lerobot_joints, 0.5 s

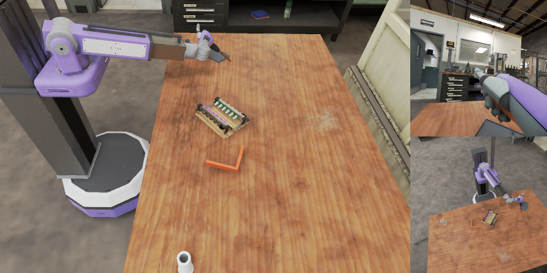R joints -17 74 136 87 -70 -68, 594 399 874, -33 73 -60, 49 68 55, 0, tips 65 95 80, 22 31 65, 5 29 67, -11 29 68, -28 37 72. Torso joints 598. Base. Camera 653 -1021 1655, -1 66 -75, 100 2 0
{"j1.pos": -17.1, "j2.pos": 73.8, "j3.pos": 136.0, "j4.pos": 86.9, "j5.pos": -69.5, "j6.pos": -68.0, "grip.pos": 0, "thumb_x.pos": 65.0, "thumb_y.pos": 95.1, "thumb_z.pos": 79.7, "index_x.pos": 21.8, "index_y.pos": 30.5, "index_z.pos": 64.8, "middle_x.pos": 4.9, "middle_y.pos": 29.4, "middle_z.pos": 66.6, "ring_x.pos": -11.3, "ring_y.pos": 29.4, "ring_z.pos": 68.2, "little_x.pos": -27.6, "little_y.pos": 36.6, "little_z.pos": 72.3, "t1.pos": 598.1, "forward.pos": 0.0, "left.pos": 0.0, "turn_left.pos": 0.0}

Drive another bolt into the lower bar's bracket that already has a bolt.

{"j1.pos": -6.3, "j2.pos": 76.4, "j3.pos": 137.6, "j4.pos": 89.8, "j5.pos": -74.7, "j6.pos": -55.3, "grip.pos": 0, "thumb_x.pos": 64.7, "thumb_y.pos": 96.1, "thumb_z.pos": 80.1, "index_x.pos": 21.7, "index_y.pos": 32.0, "index_z.pos": 59.9, "middle_x.pos": 5.0, "middle_y.pos": 31.3, "middle_z.pos": 60.2, "ring_x.pos": -11.5, "ring_y.pos": 30.3, "ring_z.pos": 61.5, "little_x.pos": -27.6, "little_y.pos": 36.0, "little_z.pos": 69.2, "t1.pos": 598.2, "forward.pos": 0.0, "left.pos": 0.2, "turn_left.pos": 0.0}
